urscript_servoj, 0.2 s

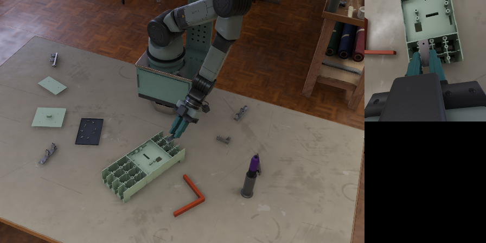R joints -75 45 -22 144 -115 28 -158, 292 136 128, 59 -26 -76, -42 -91 -2, 18. Camera 1345 531 1347, -66 -23 -72, -37 93 4
servoj([-1.3071, 0.7911, -0.3823, 2.5127, -2.0050, 0.4818, -2.7621])
rq_move(206)

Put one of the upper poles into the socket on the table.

servoj([-1.3067, 0.8014, -0.3818, 2.5075, -2.0029, 0.4789, -2.7674])
rq_move(255)
